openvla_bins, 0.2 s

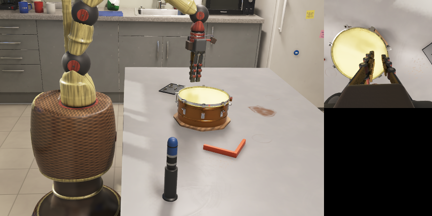R 144 -143 1673, -5 93 37, -38 -36 85, 22. Base. Camera 694, 3 -92 -39

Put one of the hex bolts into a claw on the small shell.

121 119 161 127 107 121 41 128 128 128
